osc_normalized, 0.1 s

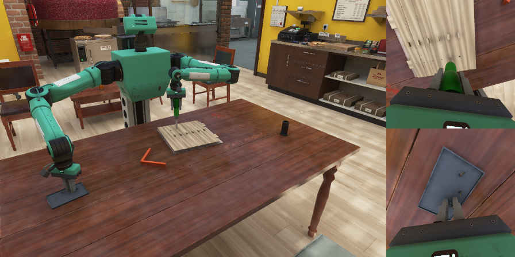R 584 -610 15, 0 0 -100, -71 -70 0, 12. L 362 63 165, 0 0 -100, -51 -86 0, 37. Base. Camera 1598 -678 747, -73 51 -45, 57 82 1

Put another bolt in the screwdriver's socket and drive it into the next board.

[0.000, 0.000, 0.000, 0.000, 0.000, 0.000, 0.78, 0.000, 0.000, 0.000, 0.000, 0.000, 0.000, 1.00, 0.000, 0.000, 0.000]
